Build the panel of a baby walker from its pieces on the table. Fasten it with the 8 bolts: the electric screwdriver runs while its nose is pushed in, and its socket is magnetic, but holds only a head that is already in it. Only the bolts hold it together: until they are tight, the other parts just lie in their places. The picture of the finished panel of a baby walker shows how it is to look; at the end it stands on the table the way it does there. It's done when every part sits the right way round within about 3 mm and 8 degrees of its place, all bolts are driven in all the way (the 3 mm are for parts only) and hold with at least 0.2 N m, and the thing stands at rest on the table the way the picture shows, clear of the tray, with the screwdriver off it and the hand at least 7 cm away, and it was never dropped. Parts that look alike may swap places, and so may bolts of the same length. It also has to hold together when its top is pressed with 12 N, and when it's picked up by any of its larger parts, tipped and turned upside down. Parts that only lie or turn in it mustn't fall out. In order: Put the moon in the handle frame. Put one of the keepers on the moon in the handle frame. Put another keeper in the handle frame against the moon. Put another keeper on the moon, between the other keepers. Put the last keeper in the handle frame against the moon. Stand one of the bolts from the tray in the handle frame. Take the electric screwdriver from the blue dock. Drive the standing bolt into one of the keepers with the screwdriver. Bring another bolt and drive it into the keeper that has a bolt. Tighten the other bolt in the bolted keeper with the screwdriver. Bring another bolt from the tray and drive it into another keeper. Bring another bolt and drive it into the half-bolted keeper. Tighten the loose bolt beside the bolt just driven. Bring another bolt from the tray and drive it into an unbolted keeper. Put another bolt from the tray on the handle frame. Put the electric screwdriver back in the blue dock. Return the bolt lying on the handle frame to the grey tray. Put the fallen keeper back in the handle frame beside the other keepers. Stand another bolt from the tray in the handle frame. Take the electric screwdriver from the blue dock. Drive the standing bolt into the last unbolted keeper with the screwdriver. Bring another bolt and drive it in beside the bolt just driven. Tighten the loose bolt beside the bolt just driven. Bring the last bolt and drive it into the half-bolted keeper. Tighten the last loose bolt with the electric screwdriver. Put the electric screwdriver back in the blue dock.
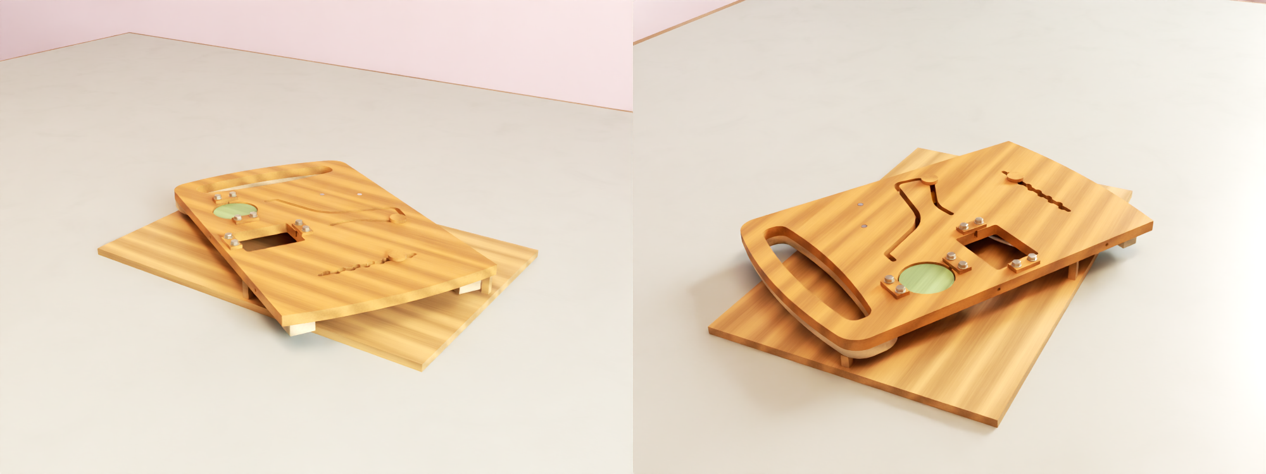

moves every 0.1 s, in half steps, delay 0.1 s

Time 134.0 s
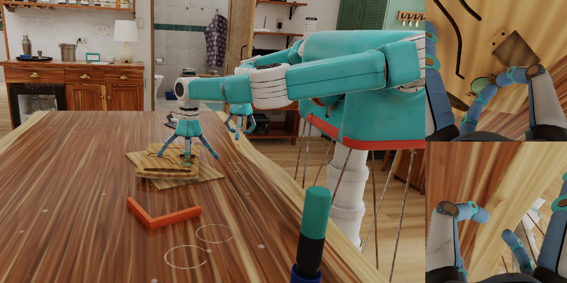C517 R525585560500600501598500482026t500480611i596500609m500520611r410500614e542528630 L480588495500600501500499600004t500510611i587500616m500492611r410500614e530522444

L503506497i501500500m500502499
L501502497i501500499
L502500499r498500498
Li501500499
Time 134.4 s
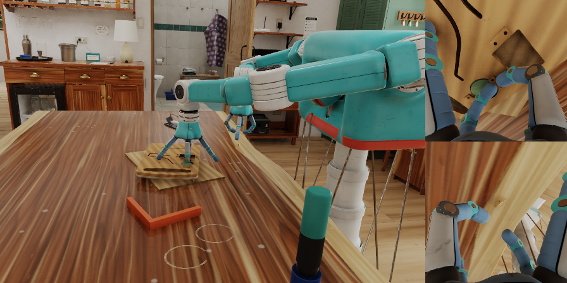C517 R525585560500600501598500482026t500480611i596500609m500520611r410500614e542528630 L480590495500600501499499600004t500510611i588500615m500492611r411500615e530523443

Li501500499
Lr496500497
Lt500499499
Li501500500
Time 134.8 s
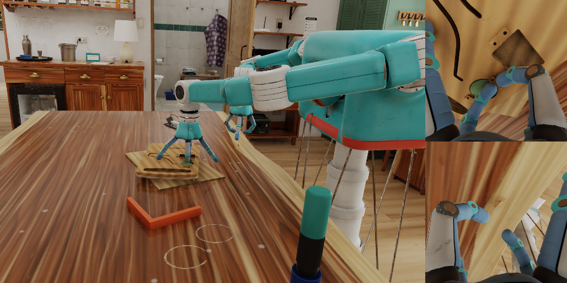C517 R525585560500600501598500482026t500480611i596500609m500520611r410500614e542528630 L480590495500600501499499600004t500510611i589500614m500492611r411500614e530523443

hold
hold
L500498500
Li502500499
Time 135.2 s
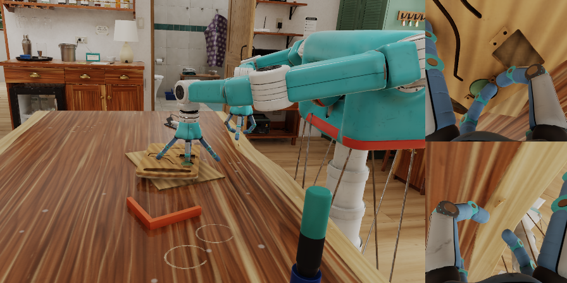C517 R525585560500600501598500482026t500480611i596500609m500520611r410500614e542528630 L480590495500600501499499600004t500510611i590500614m500492611r408500612e530523443

L497498499
Li502500498
L498496501
L496496501
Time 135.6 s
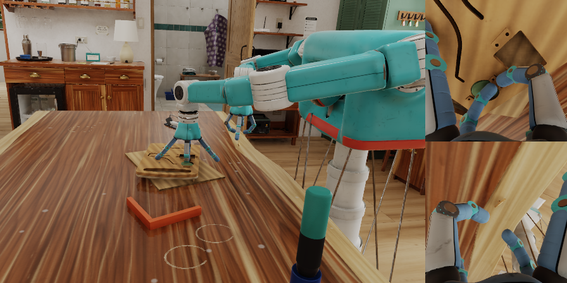C517 R525585560500600501598500482026t500480611i596500609m500520611r410500614e542528630 L480590495500600501499499600004t500510611i590500614m500492611r408500612e530523444

hold
L498498501
hold
L504498501
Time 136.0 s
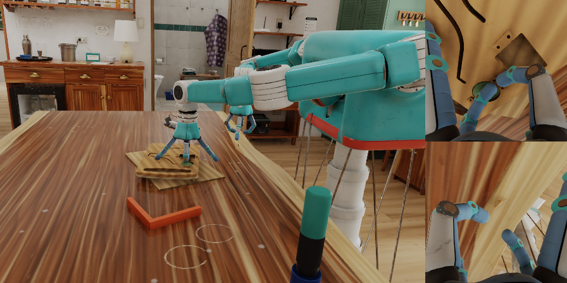C517 R525585560500600501598500482026t500480611i596500609m500520611r410500614e542528630 L479590495500600501499499600005t500510611i589500614m500492611r408500612e530523445

L506498500
L509498501
hold
L503498503
